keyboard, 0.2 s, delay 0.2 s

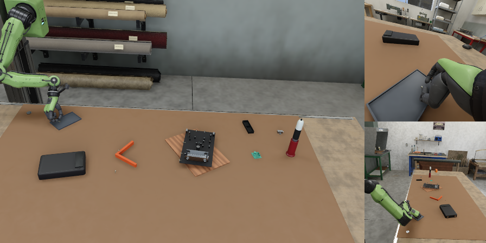R -648 1181 1535, 31 93 -18, -37 -5 -93, 3, tips 18 34 107, 18 60 108, 6 43 74, -10 40 66. Base. Camera 1953, 3 60 80, 100 -4 0

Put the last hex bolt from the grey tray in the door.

> f5 i1 q1 x1
